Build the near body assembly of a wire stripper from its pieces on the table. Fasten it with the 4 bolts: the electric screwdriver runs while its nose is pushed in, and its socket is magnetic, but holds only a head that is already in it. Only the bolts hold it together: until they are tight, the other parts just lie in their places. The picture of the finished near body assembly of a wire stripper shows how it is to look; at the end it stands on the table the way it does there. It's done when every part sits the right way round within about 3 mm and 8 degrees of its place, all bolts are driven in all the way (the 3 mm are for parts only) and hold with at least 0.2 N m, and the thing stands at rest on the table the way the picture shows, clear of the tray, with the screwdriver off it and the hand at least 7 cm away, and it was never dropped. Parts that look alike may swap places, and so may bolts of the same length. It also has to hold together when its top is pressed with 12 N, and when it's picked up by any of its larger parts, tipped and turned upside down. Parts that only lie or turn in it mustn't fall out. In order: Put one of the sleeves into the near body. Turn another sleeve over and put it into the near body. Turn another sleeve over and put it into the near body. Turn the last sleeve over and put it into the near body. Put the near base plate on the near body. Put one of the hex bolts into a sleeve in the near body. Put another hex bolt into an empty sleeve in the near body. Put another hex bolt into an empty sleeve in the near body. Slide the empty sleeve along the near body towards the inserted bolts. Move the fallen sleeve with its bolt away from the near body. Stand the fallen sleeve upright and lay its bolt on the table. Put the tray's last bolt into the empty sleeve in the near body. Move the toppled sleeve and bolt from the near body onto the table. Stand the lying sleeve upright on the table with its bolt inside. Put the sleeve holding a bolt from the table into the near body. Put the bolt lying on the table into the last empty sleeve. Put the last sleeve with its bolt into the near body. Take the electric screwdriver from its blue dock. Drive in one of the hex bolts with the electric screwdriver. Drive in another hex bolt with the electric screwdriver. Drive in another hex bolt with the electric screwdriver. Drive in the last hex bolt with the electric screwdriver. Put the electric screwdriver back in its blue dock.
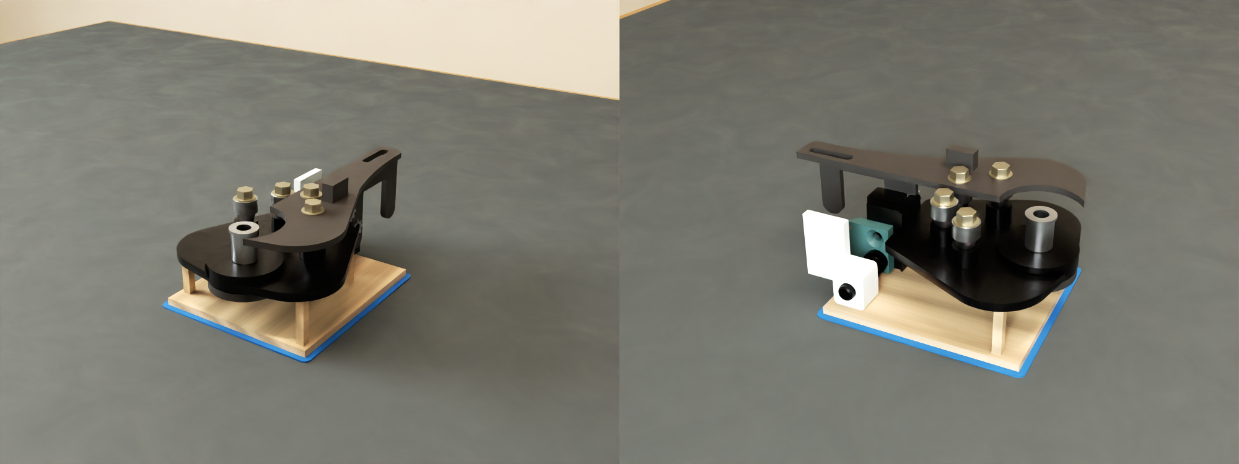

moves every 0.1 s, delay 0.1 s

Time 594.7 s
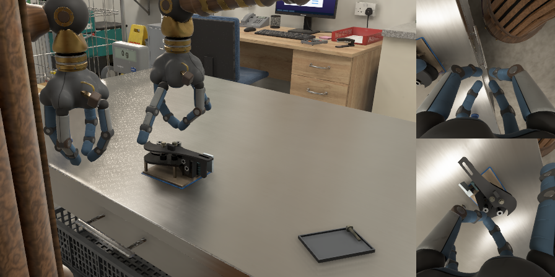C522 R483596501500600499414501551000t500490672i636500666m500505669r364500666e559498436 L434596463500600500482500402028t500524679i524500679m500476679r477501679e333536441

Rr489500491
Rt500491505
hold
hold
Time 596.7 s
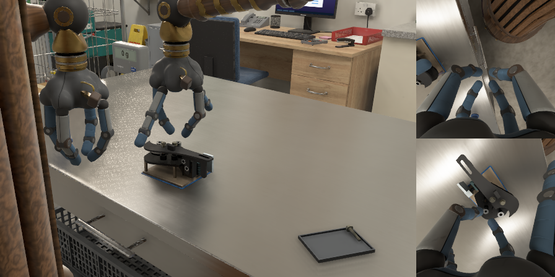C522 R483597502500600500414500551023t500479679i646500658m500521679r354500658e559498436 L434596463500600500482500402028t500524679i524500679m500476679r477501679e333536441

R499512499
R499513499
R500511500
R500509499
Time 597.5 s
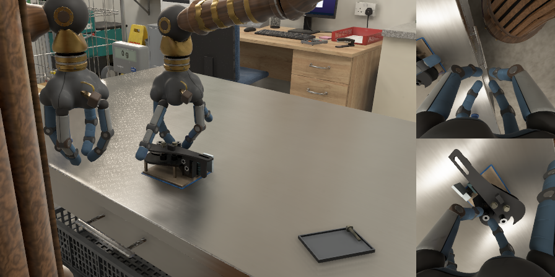C522 R483605502500600500414500551023t500479679i646500658m500521679r354500658e556502436 L434596463500600500482500402028t500524679i524500679m500476679r477501679e333536441

Rt500502500m500497500
Rt500505500m500495500
Rm500494499
Rt500505500m500494499
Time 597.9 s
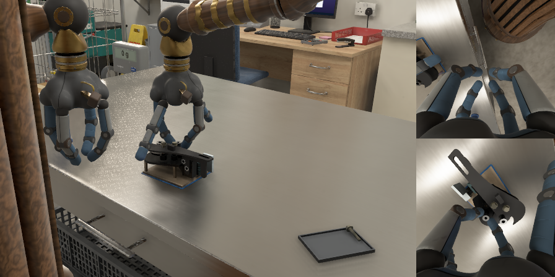C522 R483605502500600500414500551015t500483679i646500658m500518679r354500658e556502436 L434596463500600500482500402028t500524679i524500679m500476679r477501679e333536441

Rt500505500m500494500
Rt500502499m500496498r501500501
Rt500504497i497500503m500492495r506500505
Rt500505495i492500507m500490493r507500506
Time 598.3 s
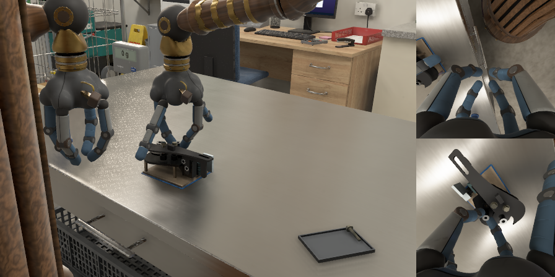C522 R483605502500600500414500551012t500484679i645500658m500516679r356500659e556502436 L434596463500600500482500402028t500524679i524500679m500476679r477501679e333536441

Rt500508496i491500508m500490495r508500506
Ri491500507r508500506
Ri491500507r508500506
Ri492500505r508500505
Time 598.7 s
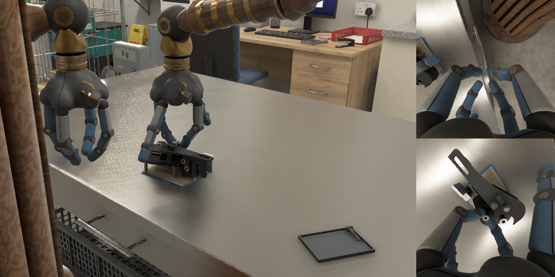C522 R483605502500600500414500551011t500485679i635500667m500516679r365500667e556502436 L434596463500600500482500402028t500524679i524500679m500476679r477501679e333536441

Rt500506497i493500505r508500505
Rr508500505
Ri495500503r508500505
Ri499500500r509500505
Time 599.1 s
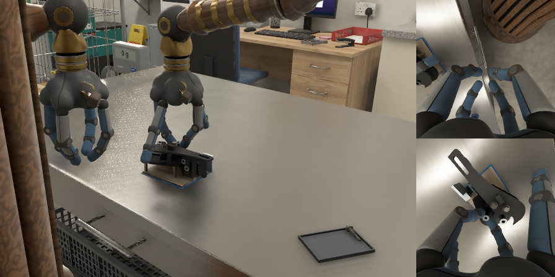C522 R483605502500600500414500551011t500485679i628500672m500516679r375500673e556502436 L434596463500600500482500402028t500524679i524500679m500476679r477501679e333536441

Ri501500499
Ri499500501
Ri495500502r503500501
Ri497500502r503500501
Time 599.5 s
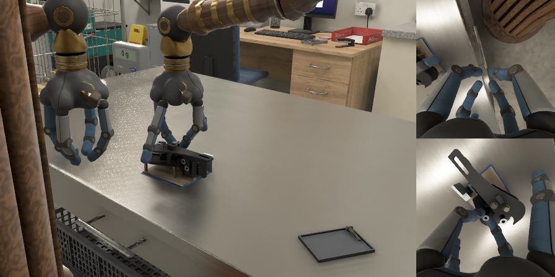C522 R483605502500600500414500551011t500485679i626500673m500516679r382500676e556502436 L434596463500600500482500402028t500524679i524500679m500476679r477501679e333536441

Ri500500499r503500501
Ri498500501
R500496499i498500501e500496503
R500491499i496500502
R501490496500502500500
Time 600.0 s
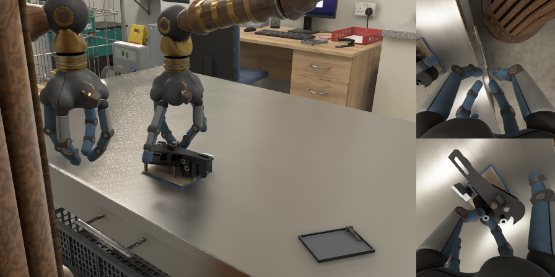C522 R483604502500600500414500551011t500485679i622500674m500516679r384500677e557500436 L434596463500600500482500402028t500524679i524500679m500476679r477501679e333536441

R501492491500505501500
R502495488501506501500i497500501
R502498485501506501500
R502500488500506500500i497500501
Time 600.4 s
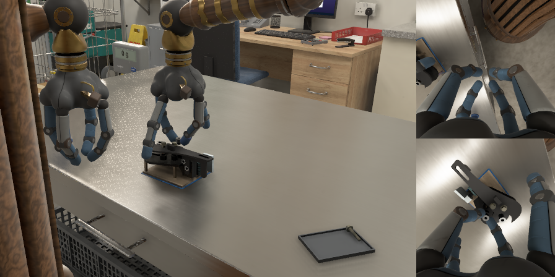C522 R484601498499600501418499557011t500485679i619500676m500516679r384500677e560501431 L434596463500600500482500402028t500524679i524500679m500476679r477501679e333536441

R501500494i497500501
hold
hold
hold
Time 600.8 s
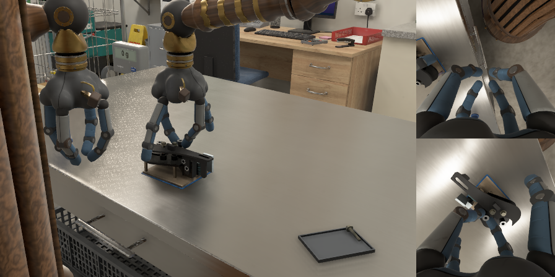C522 R485602496499600501420499560011t500485679i615500677m500516679r384500677e561502430 L434596463500600500482500402028t500524679i524500679m500476679r477501679e333536441

hold
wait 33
R499500499
R499503499
R499505499
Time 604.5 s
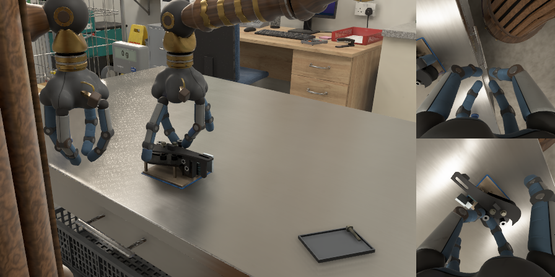C522 R484602496499600501420499560011t500485679i615500677m500516679r384500677e560502430 L434596463500600500482500402028t500524679i524500679m500476679r477501679e333536441

R499504499
R500502499
R500502499
R499502500
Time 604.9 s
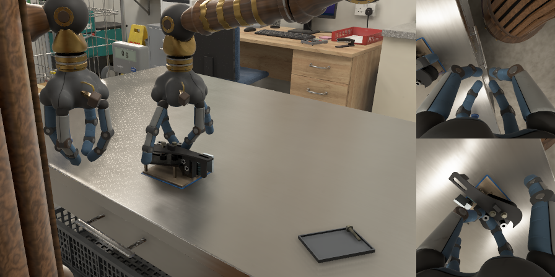C522 R485604496499600501420499560011t500485679i615500677m500516679r384500677e560503429 L434596463500600500482500402028t500524679i524500679m500476679r477501679e333536441

R499501499
hold
R499499498
hold
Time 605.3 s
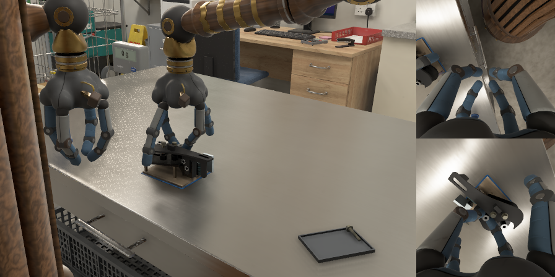C522 R485605496499600501420499560011t500485679i615500677m500516679r384500677e560503429 L434596463500600500482500402028t500524679i524500679m500476679r477501679e333536441

R499500499
R499500499
hold
hold
